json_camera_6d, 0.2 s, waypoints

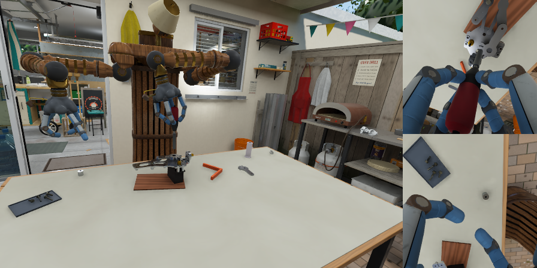R -627 7 912, -7 96 28, 43 -22 87, 32, tips 0 -25 163, 146 0 157, 0 26 163, -146 0 158. L -131 -67 967, 25 92 29, -97 24 7, 33, tips 0 27 177, 25 1 177, 0 -26 177, -24 1 177. Base. Camera 540, 7 -96 -27
{"right": {"position": [-0.627, 0.007, 0.912], "rotation": [-0.899, -0.180, 0.400, 0.433, -0.220, 0.874], "gripper": 0.032, "thumb": [0.000, -0.025, 0.163], "index": [0.146, 0.000, 0.157], "middle": [0.000, 0.026, 0.163], "ring": [-0.146, 0.000, 0.158]}, "left": {"position": [-0.131, -0.067, 0.967], "rotation": [0.009, 0.293, -0.956, -0.968, 0.242, 0.065], "gripper": 0.033, "thumb": [0.000, 0.027, 0.177], "index": [0.025, 0.001, 0.177], "middle": [0.000, -0.026, 0.177], "ring": [-0.024, 0.001, 0.177]}, "base": [0.000, 0.000, 0.000]}

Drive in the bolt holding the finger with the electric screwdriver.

{"right": {"position": [-0.627, 0.007, 0.912], "rotation": [-0.899, -0.180, 0.400, 0.433, -0.220, 0.874], "gripper": 0.032, "thumb": [0.000, -0.025, 0.163], "index": [0.146, 0.000, 0.157], "middle": [0.000, 0.026, 0.163], "ring": [-0.146, 0.000, 0.157]}, "left": {"position": [-0.172, -0.061, 0.933], "rotation": [-0.050, 0.272, -0.961, -0.966, 0.233, 0.116], "gripper": 0.018, "thumb": [0.000, 0.000, 0.160], "index": [-0.004, 0.002, 0.160], "middle": [0.002, 0.004, 0.158], "ring": [0.003, 0.000, 0.160]}, "base": [0.000, 0.000, 0.000]}
